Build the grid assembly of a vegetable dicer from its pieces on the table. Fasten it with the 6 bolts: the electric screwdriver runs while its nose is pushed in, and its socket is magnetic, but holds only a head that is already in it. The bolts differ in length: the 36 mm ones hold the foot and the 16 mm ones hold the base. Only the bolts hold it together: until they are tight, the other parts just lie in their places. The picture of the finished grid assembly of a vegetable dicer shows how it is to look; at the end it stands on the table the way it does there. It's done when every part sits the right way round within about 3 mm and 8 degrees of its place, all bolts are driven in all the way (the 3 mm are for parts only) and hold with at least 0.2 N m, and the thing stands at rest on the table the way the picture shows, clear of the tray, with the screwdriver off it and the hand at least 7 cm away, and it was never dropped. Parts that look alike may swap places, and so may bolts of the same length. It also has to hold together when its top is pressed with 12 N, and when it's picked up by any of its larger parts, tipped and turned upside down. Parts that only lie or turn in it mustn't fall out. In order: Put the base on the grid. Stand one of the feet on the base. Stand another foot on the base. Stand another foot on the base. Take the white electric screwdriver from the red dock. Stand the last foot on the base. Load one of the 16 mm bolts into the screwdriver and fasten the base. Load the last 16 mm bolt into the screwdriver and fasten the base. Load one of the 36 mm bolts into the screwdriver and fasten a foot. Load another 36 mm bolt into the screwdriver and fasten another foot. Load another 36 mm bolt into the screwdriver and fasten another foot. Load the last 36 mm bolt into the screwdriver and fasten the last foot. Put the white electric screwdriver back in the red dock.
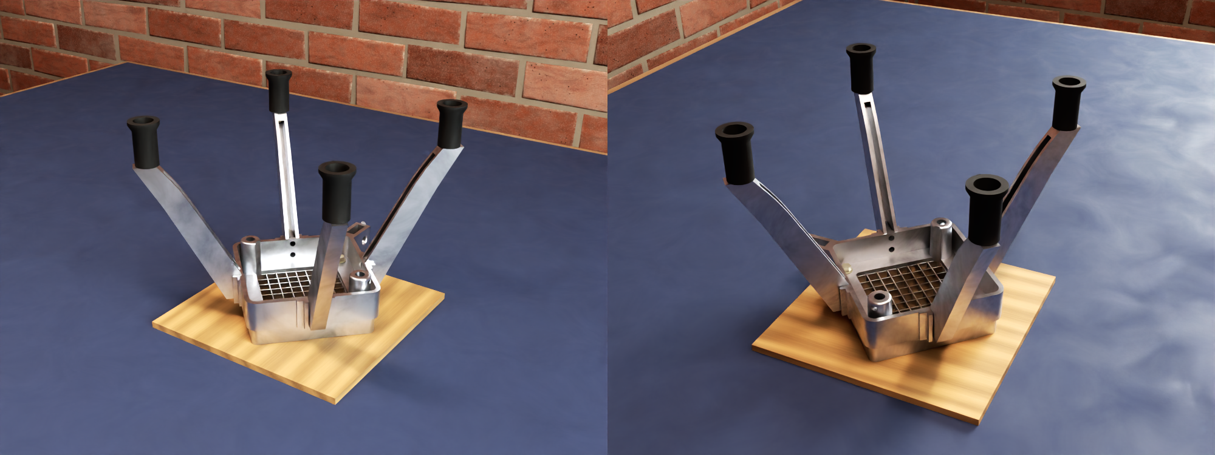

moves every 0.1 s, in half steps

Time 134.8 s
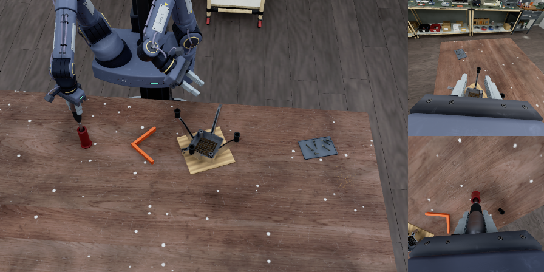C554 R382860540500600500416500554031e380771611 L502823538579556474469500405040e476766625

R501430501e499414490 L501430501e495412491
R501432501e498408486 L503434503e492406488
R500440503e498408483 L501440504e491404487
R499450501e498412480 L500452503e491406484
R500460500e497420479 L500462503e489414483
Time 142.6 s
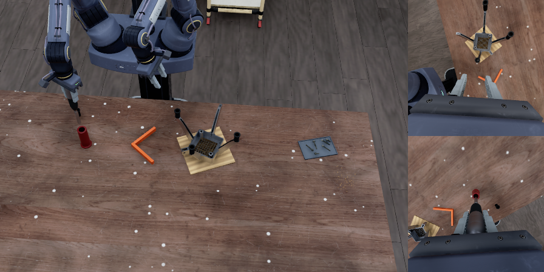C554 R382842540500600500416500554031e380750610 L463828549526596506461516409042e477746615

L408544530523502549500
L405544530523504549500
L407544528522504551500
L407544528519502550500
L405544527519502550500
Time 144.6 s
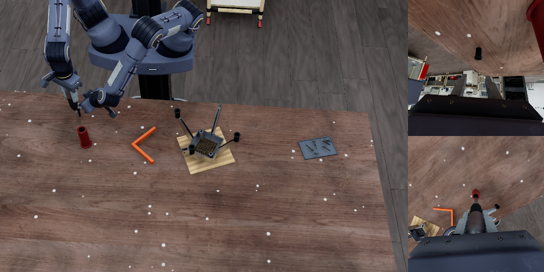C554 R382842540500600500416500554031e380750610 L375891574436564542445501416042e454788573

L467586514
L480568510
L490552509
L494534508
L495520507
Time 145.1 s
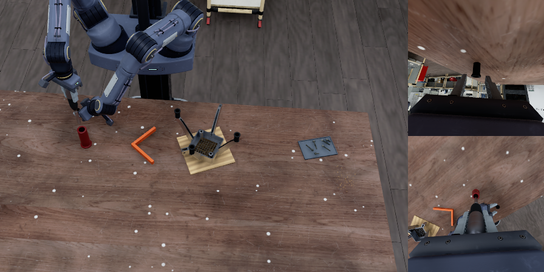C554 R382842540500600500416500554031e380750610 L370906576436564542446500416042e448803569

L496510504
hold
L500500503
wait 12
L501500501
L498508504
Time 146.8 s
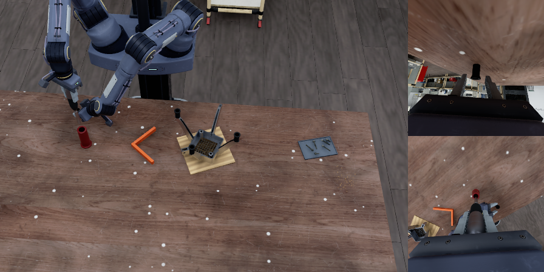C554 R382842540500600500416500554031e380750610 L369907577436564542446500416042e447804569

L494516508
L490522509
L490522509
L493518507
L495512507
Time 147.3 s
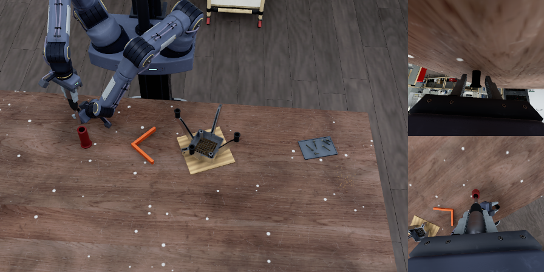C554 R382842540500600500416500554031e380750610 L367913579436564542446500416042e445809569

L496508504
L498504504
hold
L503500503
hold
L501500501500500500460
L501498501500500500460
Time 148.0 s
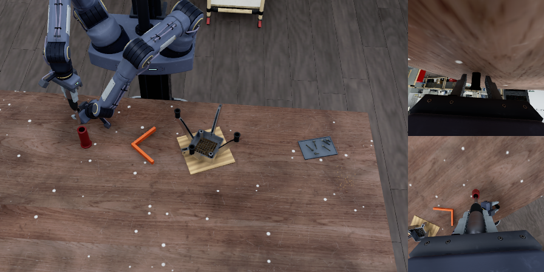C554 R382842540500600500416500554031e380750610 L366914579436564542446500416042e445811569

L501498501500500500460
hold
L501498501500500500470
hold
hold
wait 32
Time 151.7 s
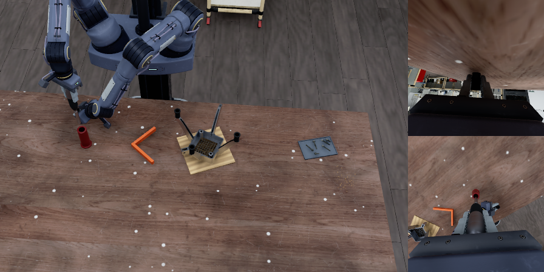C554 R382842540500600500416500554031e380750610 L366914579436564542446501416019e444811570

L501484501
L501468501
L504450502500502500500
L507438502
L518424499500504500500
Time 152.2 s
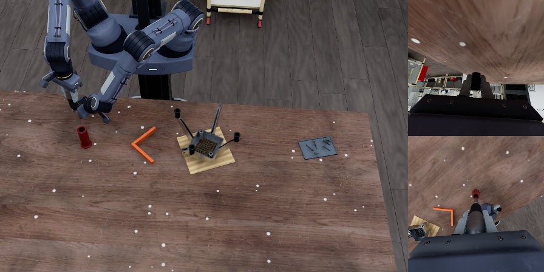C554 R382842540500600500416500554031e380750610 L367903579436564542445501417019e446803571

L531412496500508500500
L547410492500510500500
L561416493500512500500
L575422491500512500500
L581430491500512500500
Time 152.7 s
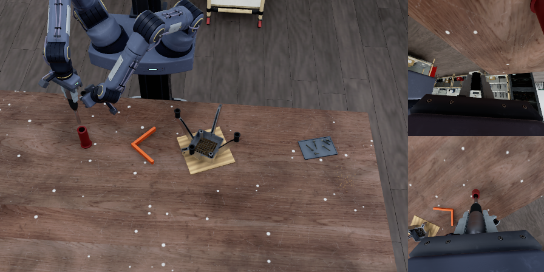C554 R382842540500600500416500554031e380750610 L382881576440565548438500422019e456783575

L588438487501512499500e550448514
L590444486501512499500
L594448485501512501500
L597452485501512501500
L594456485500512500500
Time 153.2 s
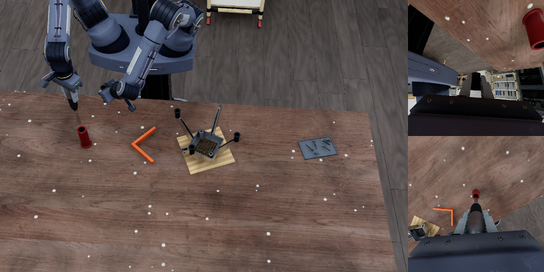C554 R382842540500600500416500554031e380750610 L406867572445564554430500428019e471771578

L587460486500512500500
L570468490501510499500
L556474493503506500500
L537482496500504500500
L523488498
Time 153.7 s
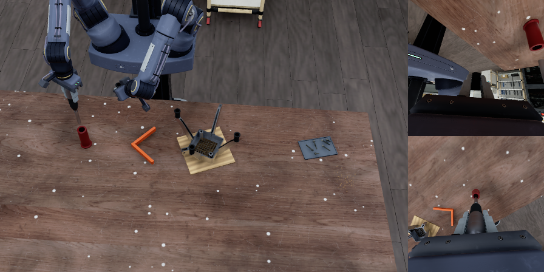C554 R382842540500600500416500554031e380750610 L420860569449564557426500433019e481766581

L513490502500502500500
L510492502
hold
L503498500
hold
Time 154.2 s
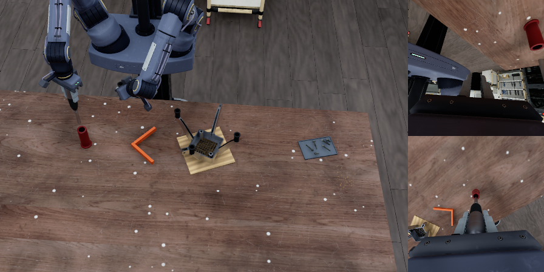C554 R382842540500600500416500554031e380750610 L422859569449564558426501433019e482766582

hold
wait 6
B500501500
B500507500
B500517500
B500528500
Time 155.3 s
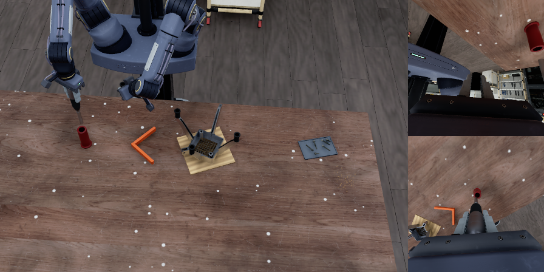C554 R386842539501600500416500554031e383750610 L426859569449564558426501433019e485766581

B500537500
B499545500
B499552500
B500559500
B500564500
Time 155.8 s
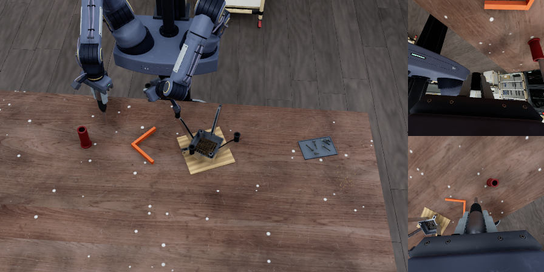C554 R410842538500600500416500554031e408749609 L450859568449564557426501433019e510766580

B499569500
B499570500
B500571499
B500568500
B499567500
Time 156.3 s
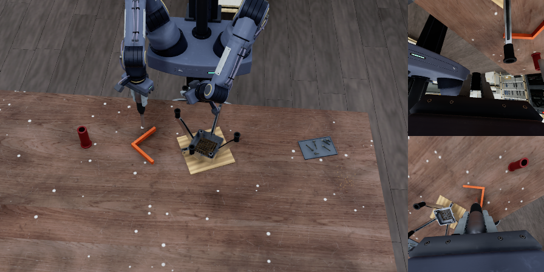C554 R450842536500600500416500554031e445750607 L490859566449564558426501433019e547766578

B499562500
B500558500
B500550500
B500542500
B500534500
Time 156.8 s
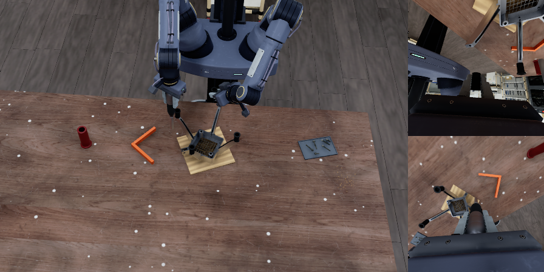C554 R477842535500600500416500554031e473750606 L517859564449564558426501433019e575766577

B500524500
B499513500
hold
hold
hold
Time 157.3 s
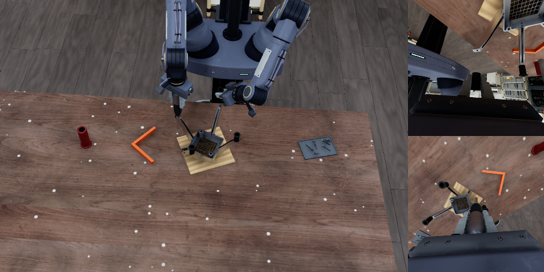C554 R482842535500600500416500554031e480749606 L522859564449564558426501433019e582766577

hold
hold
hold
hold
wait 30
L501502501
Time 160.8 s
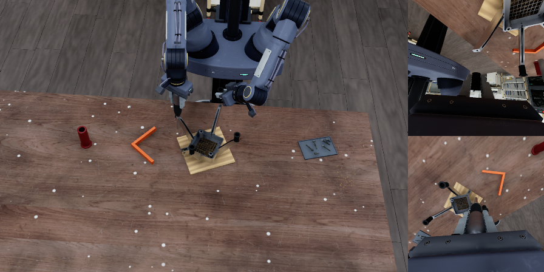C554 R482842535500600500416500554031e480750606 L522859564449564558426501433019e582766577

L501514501
L503528503
L503542503
L503546503
L501540501499500501500
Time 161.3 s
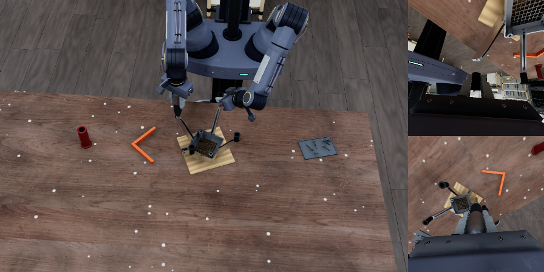C554 R482842535500600500416500554031e480750606 L522866564449564558425501433019e580770573

L501528501
L501520501
L501512501
L501508501
hold
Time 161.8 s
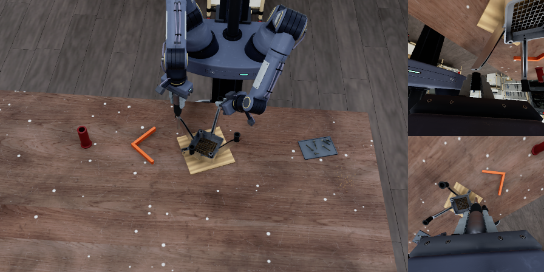C554 R482842535500600500416500554031e480749606 L522872564449564557426500433019e580773570

L500502503
hold
hold
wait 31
L503500503
L503504503
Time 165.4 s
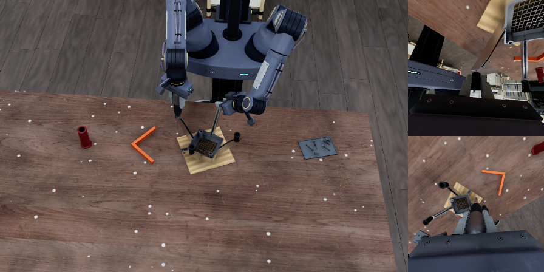C554 R482842535500600500416500554031e480750606 L522873564449564557425500433019e580773570

L504506502
L504506502
L503504503
hold
hold
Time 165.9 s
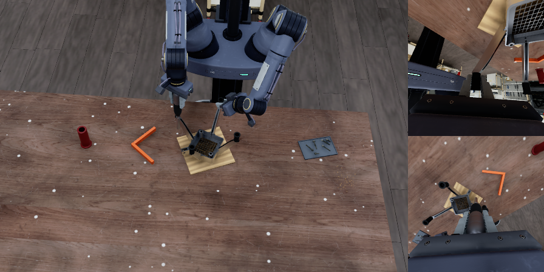C554 R482842535500600500416500554031e480750606 L523875565449564557425500433019e580774569

hold
hold
hold
hold
L500498500
L500500500
L499500501
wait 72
L501498501500500500521
hold
